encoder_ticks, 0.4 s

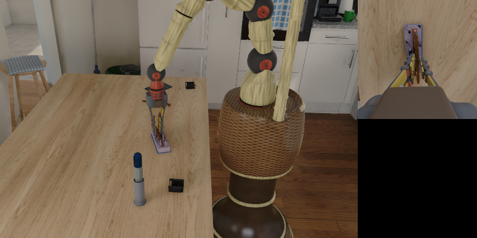R joints -7 10 47 98 0 25 -100, 494 58 77, 0 0 -100, 95 30 0, 14. Torso joints 233. Base. Camera 330 1503 944, 4 -87 -49, -100 -5 1
1967,2160,2582,3162,2045,2332,909,14,233,0,0,2048

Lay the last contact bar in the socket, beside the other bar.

1967,2143,2572,3171,2045,2351,910,14,233,0,0,2048
